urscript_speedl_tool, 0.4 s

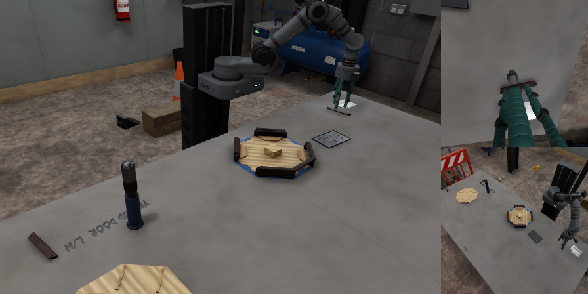R 611 656 1524, 0 100 0, -99 0 16, 47. Base. Camera 715, 2 52 85, 100 -4 0

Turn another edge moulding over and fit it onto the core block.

speedl(in_tool([-0.029, -0.013, 0.019, 0.00, 0.00, 0.00]), a=5)
rq_move(162)
set_base([0.000, 0.000, 0.000])
